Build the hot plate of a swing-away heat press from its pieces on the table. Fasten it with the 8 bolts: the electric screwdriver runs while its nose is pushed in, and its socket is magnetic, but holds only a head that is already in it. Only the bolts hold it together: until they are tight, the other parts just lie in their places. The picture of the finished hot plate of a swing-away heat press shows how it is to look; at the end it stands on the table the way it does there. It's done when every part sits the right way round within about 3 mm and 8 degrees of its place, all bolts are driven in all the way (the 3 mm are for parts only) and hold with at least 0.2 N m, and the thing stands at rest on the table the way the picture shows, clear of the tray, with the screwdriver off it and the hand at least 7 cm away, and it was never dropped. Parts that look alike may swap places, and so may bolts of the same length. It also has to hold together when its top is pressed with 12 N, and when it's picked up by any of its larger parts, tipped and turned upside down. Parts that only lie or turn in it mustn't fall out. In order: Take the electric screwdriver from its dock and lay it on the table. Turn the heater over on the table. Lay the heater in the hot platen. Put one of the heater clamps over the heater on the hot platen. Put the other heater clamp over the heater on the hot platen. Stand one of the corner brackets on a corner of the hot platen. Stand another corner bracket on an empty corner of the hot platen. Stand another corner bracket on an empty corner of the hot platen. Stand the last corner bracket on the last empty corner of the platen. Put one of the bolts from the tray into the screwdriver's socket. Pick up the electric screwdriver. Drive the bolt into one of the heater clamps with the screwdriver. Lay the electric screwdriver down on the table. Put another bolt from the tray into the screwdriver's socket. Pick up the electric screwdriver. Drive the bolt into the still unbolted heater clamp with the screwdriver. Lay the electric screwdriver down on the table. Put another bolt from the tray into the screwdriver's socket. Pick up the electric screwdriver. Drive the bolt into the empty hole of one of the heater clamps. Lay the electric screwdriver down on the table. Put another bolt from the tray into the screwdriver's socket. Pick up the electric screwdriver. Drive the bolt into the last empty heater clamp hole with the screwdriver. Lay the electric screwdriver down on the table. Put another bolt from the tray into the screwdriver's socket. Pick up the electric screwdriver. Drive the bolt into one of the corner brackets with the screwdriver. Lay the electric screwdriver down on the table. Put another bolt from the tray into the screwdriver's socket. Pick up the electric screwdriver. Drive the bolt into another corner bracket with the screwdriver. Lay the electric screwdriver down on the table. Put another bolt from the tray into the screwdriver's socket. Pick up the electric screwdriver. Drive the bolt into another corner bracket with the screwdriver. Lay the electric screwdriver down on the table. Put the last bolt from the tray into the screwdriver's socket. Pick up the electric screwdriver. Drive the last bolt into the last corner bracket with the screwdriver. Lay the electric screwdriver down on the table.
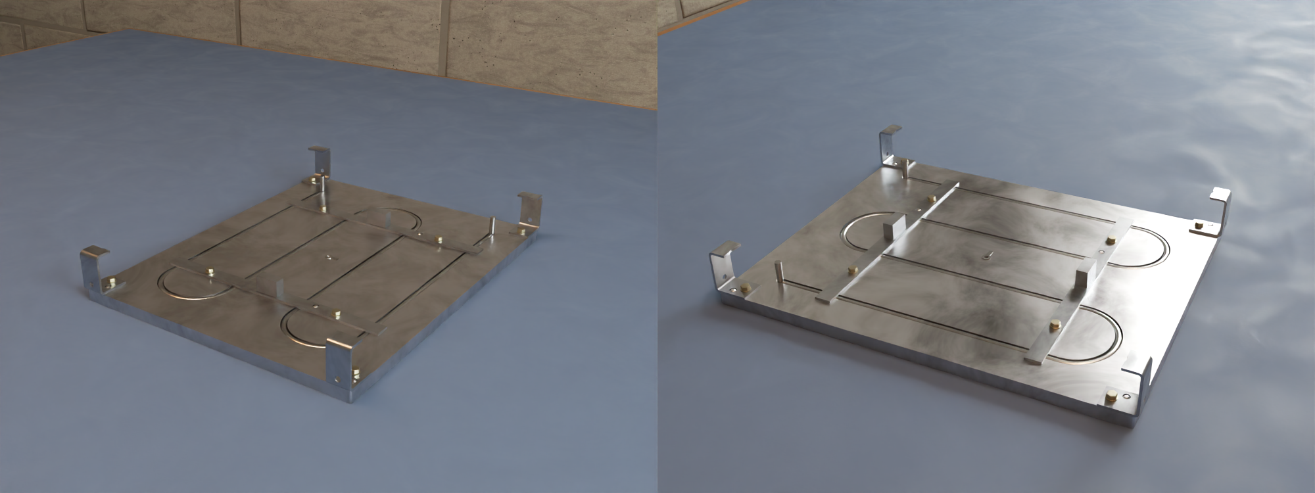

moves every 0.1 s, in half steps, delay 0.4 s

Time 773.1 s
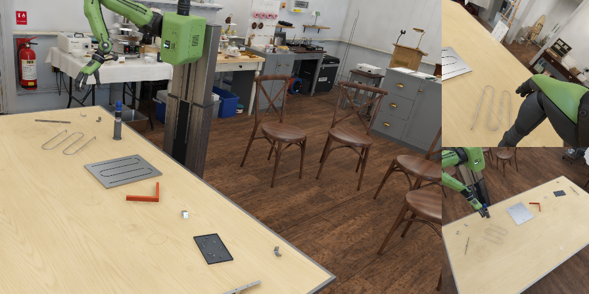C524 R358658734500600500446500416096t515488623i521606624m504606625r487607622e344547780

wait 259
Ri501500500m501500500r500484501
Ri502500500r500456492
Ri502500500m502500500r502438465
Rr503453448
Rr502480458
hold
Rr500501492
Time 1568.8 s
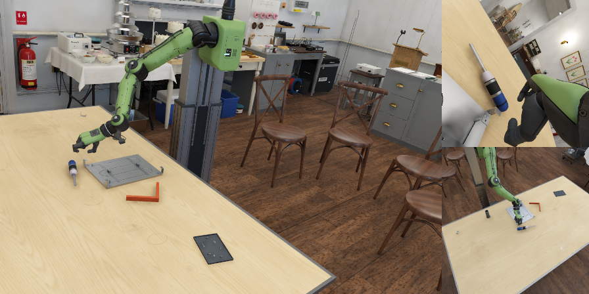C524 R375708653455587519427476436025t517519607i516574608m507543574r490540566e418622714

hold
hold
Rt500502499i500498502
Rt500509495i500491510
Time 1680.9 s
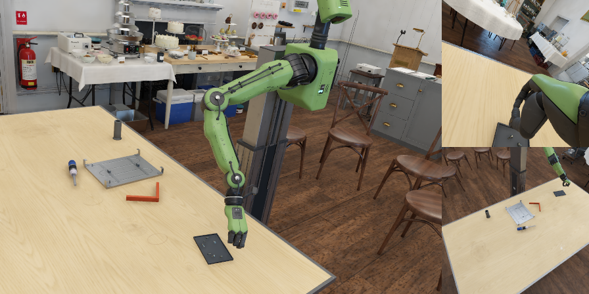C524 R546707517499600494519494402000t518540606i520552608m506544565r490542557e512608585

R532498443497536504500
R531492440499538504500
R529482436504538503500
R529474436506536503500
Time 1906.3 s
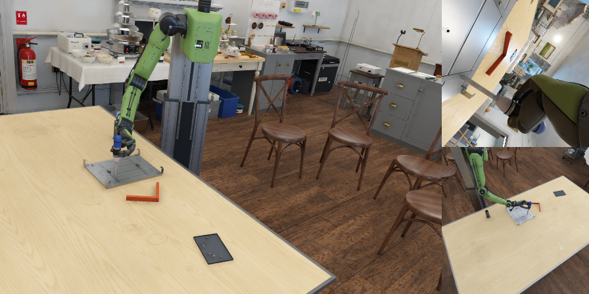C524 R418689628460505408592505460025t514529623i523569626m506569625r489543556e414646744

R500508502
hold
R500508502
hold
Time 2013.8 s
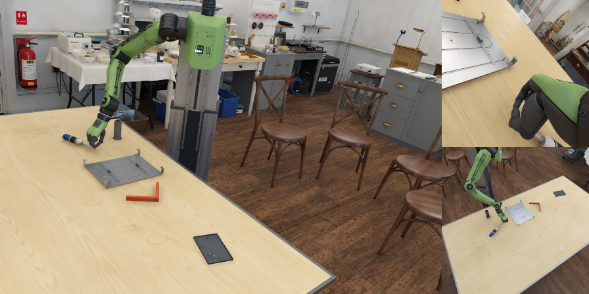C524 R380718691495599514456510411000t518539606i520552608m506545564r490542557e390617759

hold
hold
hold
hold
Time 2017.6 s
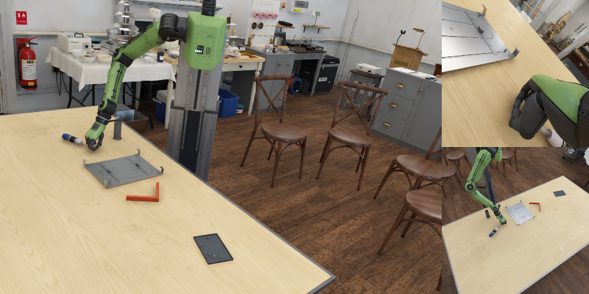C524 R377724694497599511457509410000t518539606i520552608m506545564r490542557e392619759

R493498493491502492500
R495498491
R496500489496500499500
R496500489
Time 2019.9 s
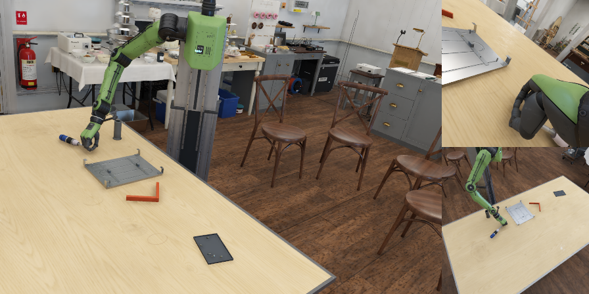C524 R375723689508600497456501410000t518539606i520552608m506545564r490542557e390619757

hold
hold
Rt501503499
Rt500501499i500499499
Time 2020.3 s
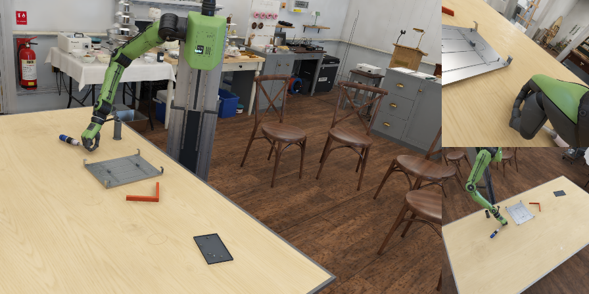C524 R375723689506600498456501410000t518539606i520552608m506545564r490542557e391619758

Rt500499500i500501500
Rt500498500i500502500
Rt500497500i500503500
Rt500495500i499507500m500500501r500500501
Rt500497500m500499505r500499504
Rt500498501m500500506r500498506
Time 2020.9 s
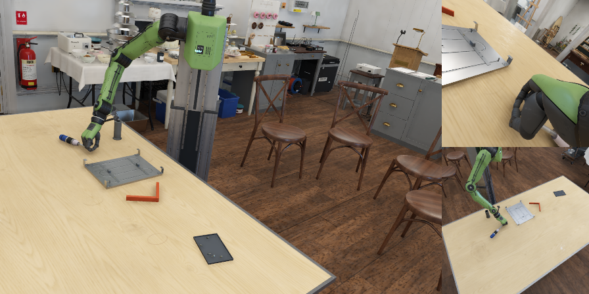C524 R375723689506600498457501410000t518539605i520552607m506545564r490542557e391619758

Rm500500506r500499505
Rm500500505r500499504
Rr500500503
hold
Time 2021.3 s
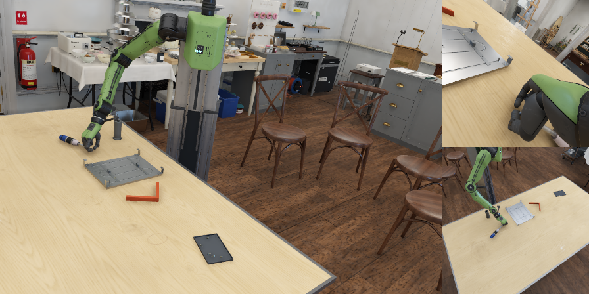C524 R375723689506600498457501410002t518535605i519559607m506544566r490542559e391619758

Ri499500500m500500501
Rm500500501
hold
hold
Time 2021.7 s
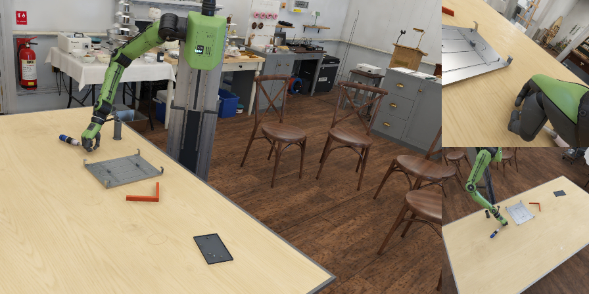C524 R375723689506600498457501410003t517534606i519560608m506544573r490540565e391619758

R500496500
R498488500
R496478501502500498500
R493466503504498499500
R488458508505498497500
R482456509507500495500
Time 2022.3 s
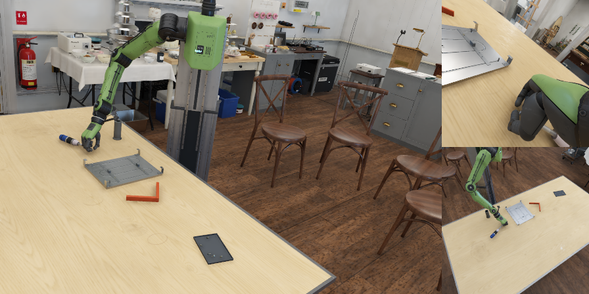C524 R375723689506600498456501410003t518534606i518560608m506543574r490540566e391619758

R480462511507500495500
R482470509507500497500
R487480506506500499500
R493490503
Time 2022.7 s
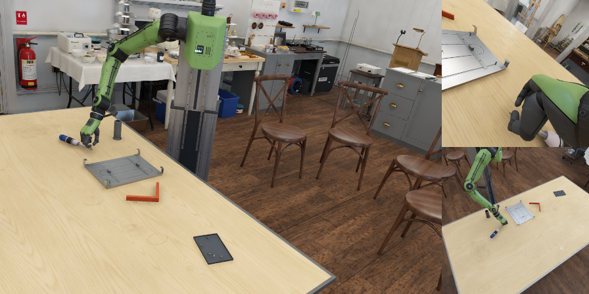C524 R374717690508600501457504410003t518534606i518560608m506543574r490540566e384611757

hold
hold
hold
hold
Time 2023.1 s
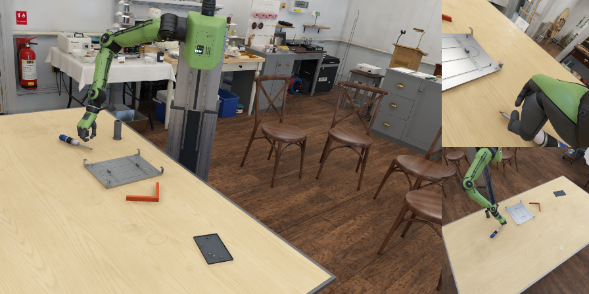C524 R370710691510599506457509410003t518534606i518560608m506543574r490540566e377601753

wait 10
Rt500499501i500501502m500500501
Rt500493507i499509510m500501508
Rt500481516i500525517m499511532
Rt501463516i503537514m499540547
Rt500463509i504534505m500553540
Rt498476501i505519499m501548518
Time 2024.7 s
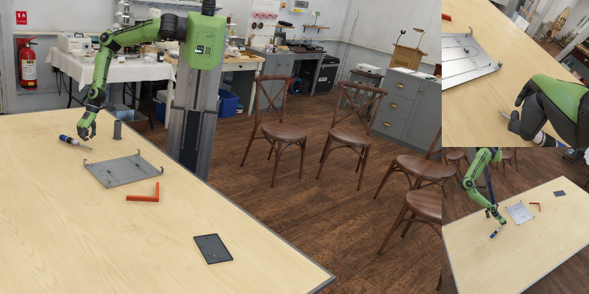C524 R370710692510599506457510410003t518534607i518560608m506543574r490540566e377600753

Rt497489498i504507498m501527502
Rm501513499
hold
Rm500502500
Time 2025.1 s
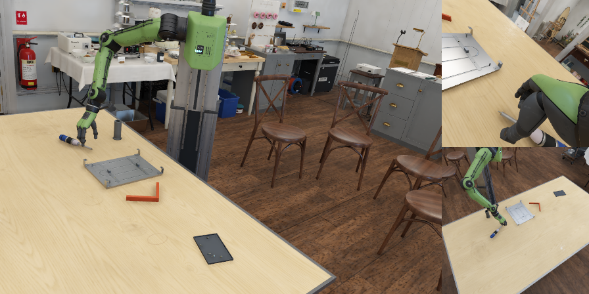C524 R370710692510599506457510410075t518499625i520599626m505578623r490540566e377600753

hold
hold
hold
hold
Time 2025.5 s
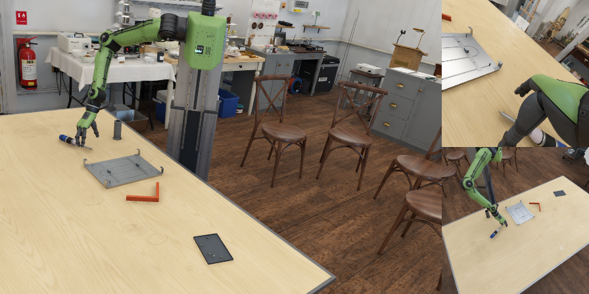C524 R370710692510599506457510410096t515488623i523602626m506606625r490540566e377600753

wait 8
Rt500501501i500501500m500498500
R493490495500492500500t500509501i500492500m500490500
R482476485502482502500t500512501i500490500m500488500
R461466481503476505500t500514501i500490499m500488500
R440464484507472505500i500491499m500488500
R424474505509480506500t500504499i500496500m500489500
R418486529509492506500t500503498i500494500m500495500
R424502550505508505500t500498500i500497500
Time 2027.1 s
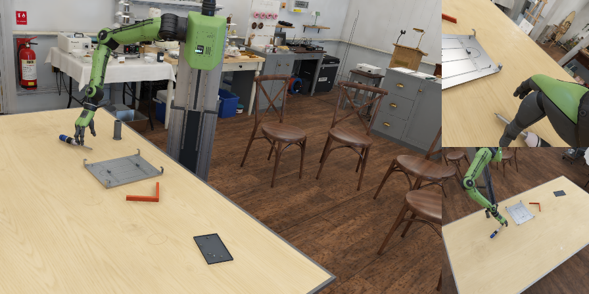C524 R367707690508599507465510407083t515497624i523593626m506596625r490540566e375597750

R437518560501520504500t500511500i500491500m500494499r500500499
R462528558498526502500t501526498i499486499m500486498r500500497
R482532548496526501500t503540492i499480497m500480495
R493524527496518499500t500497500i501503500m500502501r501500500
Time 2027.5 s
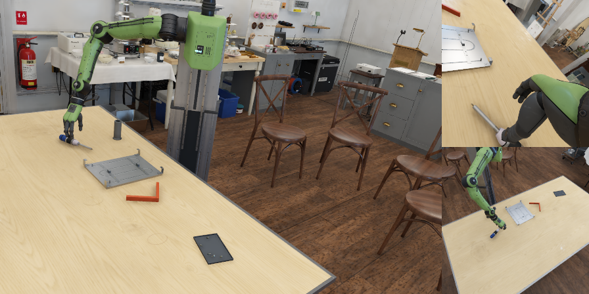C524 R351702693504599514475515404065t515505625i523585625m506585625r490540566e370588741

R498512512t499481501i501513501m500512502r500500503
Rt498476503
hold
Rt500497500
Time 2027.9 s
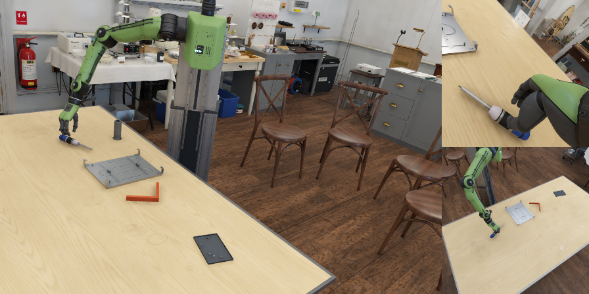C524 R344708704505599512458513410019t517535621i522568624m506569622r490540563e373594748

hold
hold
hold
hold
hold
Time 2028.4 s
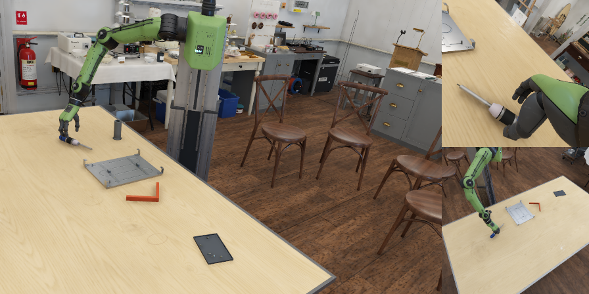C524 R344709704505599511457512411058t515511624i524583625m506583625r490540566e374596750

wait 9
R500504500498500502500
R502514500495502503500
R502526500493502505500
R502536502491502505500
R502540502489502504500
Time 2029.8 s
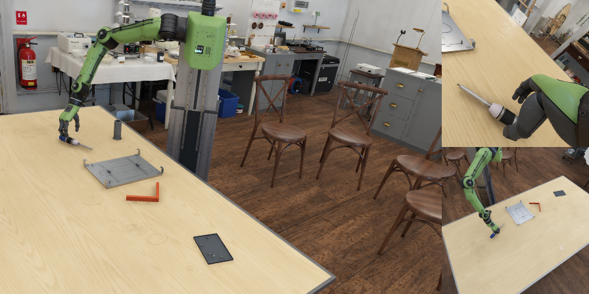C524 R344709704505599511457512411058t515511624i524583625m506583625r490540566e374596750

R502536502491502505500
R502528500493500503500
R502522500495500503500
R500516500
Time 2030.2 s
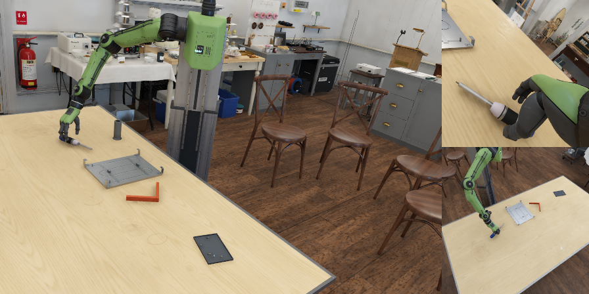C524 R344714704503600506456507411058t515511624i524583625m506583625r490541566e378603753

hold
hold
hold
hold
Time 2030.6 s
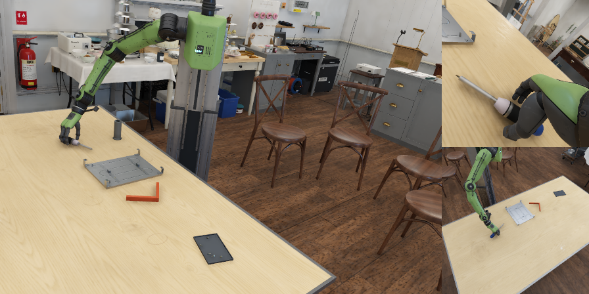C524 R345720705501600501455501411058t515511624i524583625m506583625r490541566e384612754

hold
Rt500506500i500495500m500495500
hold
Ri500495500m500495500
Ri500499500m500499500
R502500500t501512498i500494499m500495499r500500498
Rt501523495i499489498m500489497r500500497
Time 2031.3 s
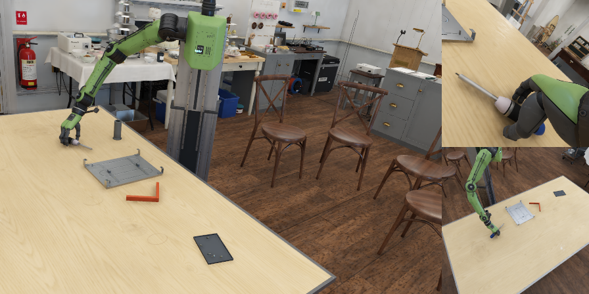C524 R344721705500600501455501411056t515512624i524582625m506582625r490541566e384613754

Rt502528493i499485498m500486497r500500497
R500500500t499490501i500504501m500503501r500500502
Rt499485502i501506501m500506502
Rt499484502i501507501m500506502
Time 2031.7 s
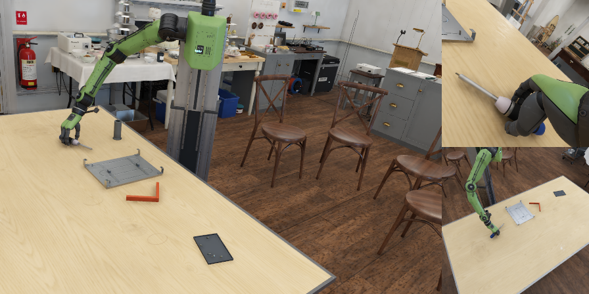C524 R345721705500600501455501411038t516522623i523575625m506576624r490541565e384613754

Rt500494501i500503500m500503501
Rt500501500i500499500m500499500
Rt500508500i500495500m500494500
hold
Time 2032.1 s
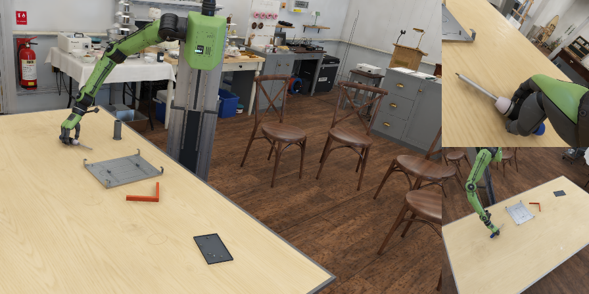C524 R345721705500600501455501411043t515518624i524576625m506576625r490540566e384613754

Ri500495500m500494500
Rt500504500i500496500
Rt501507499i499496500m500496499r500500499
Rt501518496i499492498m500491497r500500497
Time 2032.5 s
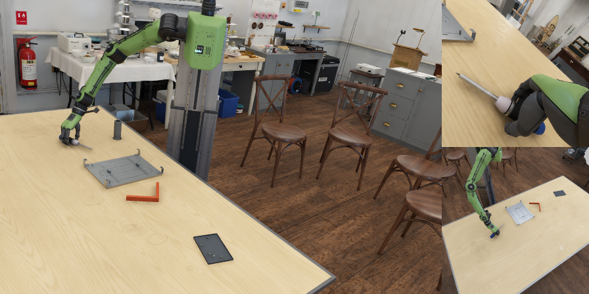C524 R345721705500600501455501411041t515519624i524574625m506574626r490541566e385613754

Rt501516496i499492498
Rt502524492i499488497m499487495r500500497
Rt503525491i499488497m499487495r500500497
Rt503527490i499486496m499485494
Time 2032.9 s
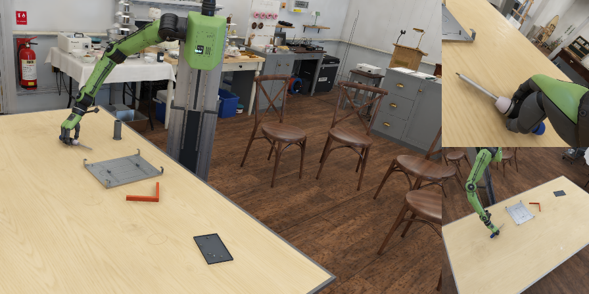C524 R345721705500600501455501411030t515525624i523570625m506569625r490541566e385613754

Rr500500497
Ri498486496
Rt502527490m500485495r500501497
Rr500501497
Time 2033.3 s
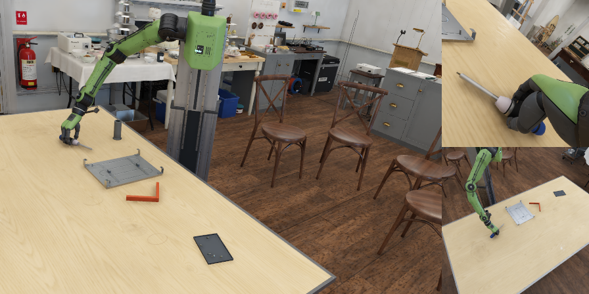C524 R345721705500600501455501411026t516527624i524568625m506568625r490541562e385613754

hold
Rr500501498
hold
Rr500501499
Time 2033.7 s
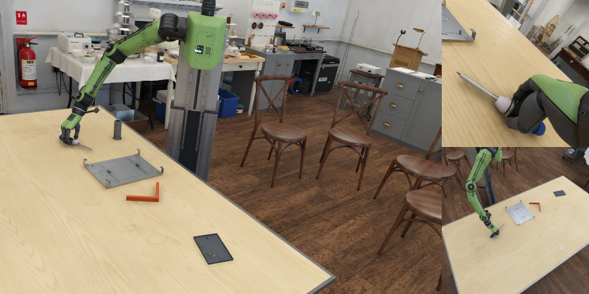C524 R345721705500600501455501411026t516527624i523568625m506567625r490541558e385613754

R500494500
R500486500502500498500
R500476500505498497500
R502464498505498495500
R502462498507498493500
R500468498
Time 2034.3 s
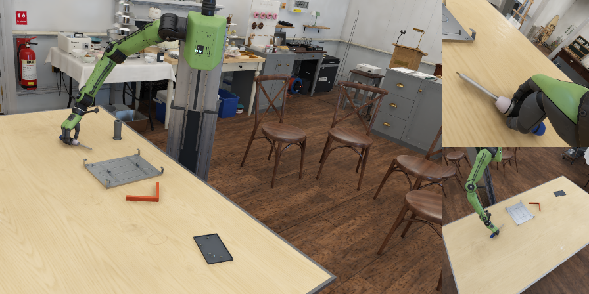C524 R345721705500600501455501411026t516527624i523567625m507567625r490543556e384613754

R500478500505500497500
R500488500
hold
hold
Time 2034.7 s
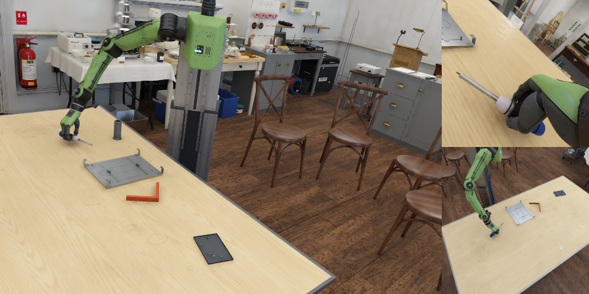C524 R345715705503600505456506410026t516527624i523567625m507567625r490543556e379605753

hold
hold
hold
hold
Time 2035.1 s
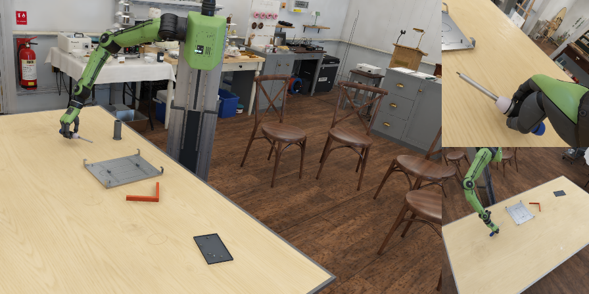C524 R345712705505600507456509410026t516527624i523567625m507567625r490543556e377601752

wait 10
Ri499487497
hold
Rm499485494
hold
hold
hold
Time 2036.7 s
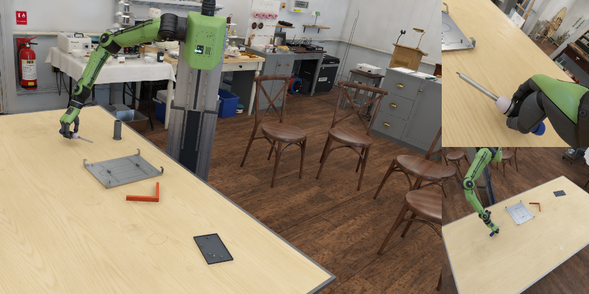C524 R345712705505600507456508410026t516527624i524568625m507567625r490543556e377601752

hold
hold
hold
hold
hold
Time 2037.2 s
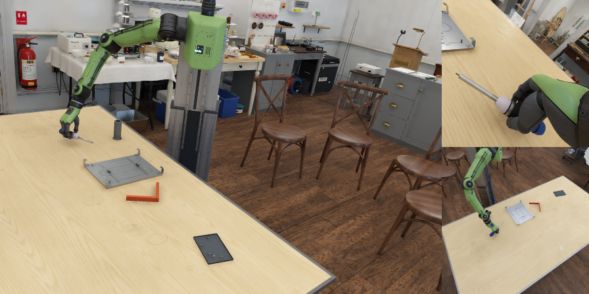C524 R345712705505600507456508410026t515527624i524567625m507567625r490543556e377601752

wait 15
Ri498487496
hold
hold
hold
R497484504505500497500
R492464509511502494500
R506460491511492494500
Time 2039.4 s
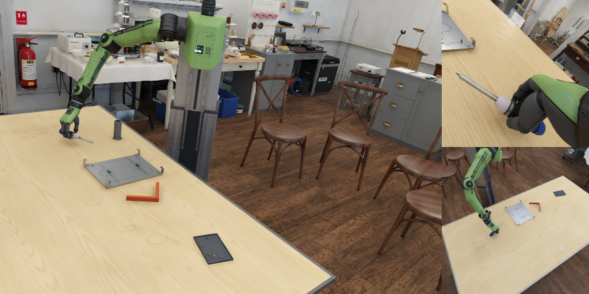C524 R345712705505600507456508410026t515527624i523567625m507567625r490543556e377601752

R528472466507478497500
R538482458502468502500
R532490467501464508500
R525494474500464510500
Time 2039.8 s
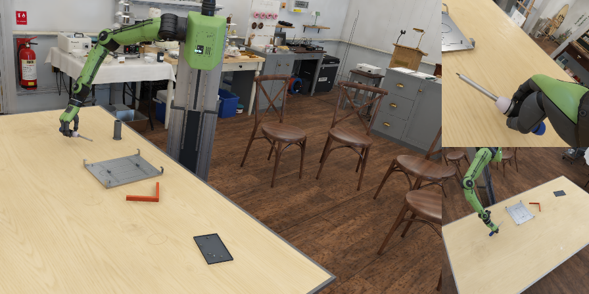C524 R344709706507599510456512411026t515527624i523567625m507567625r490543556e375596750

R524494476498464512500
R527492472498462510500
R529492471498462510500i499487496
R532492469496464510500
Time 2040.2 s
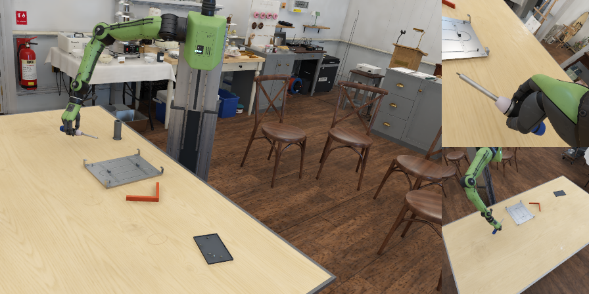C524 R350705699503599515474515405026t515527624i523567625m507567625r490543556e371591745

R534490469496464510500
R536490470496464511500
R533490471494464511500
R533488471494464511500
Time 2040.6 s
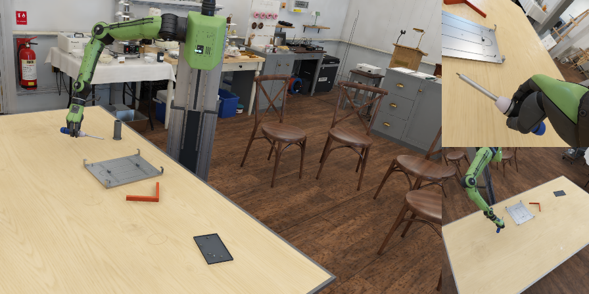C524 R354704693492599513500513401026t516527624i524567625m507567625r490543556e371590743

R533486471492464511500
R536486470492464511500
R535488472492464511500
R535488472492464511500
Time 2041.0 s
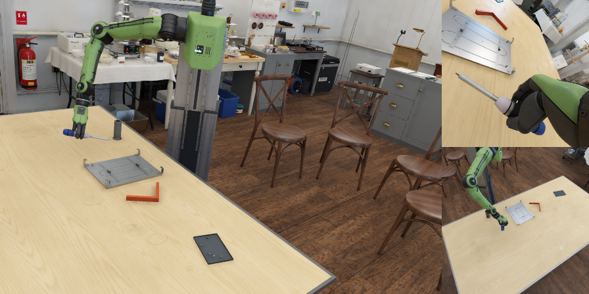C524 R361702687481598507525511404026t515527624i524567625m507567625r490543556e370589741

R535486472490466510500
R538484470490466510500
R540484470488466510500
R539484472488466510500
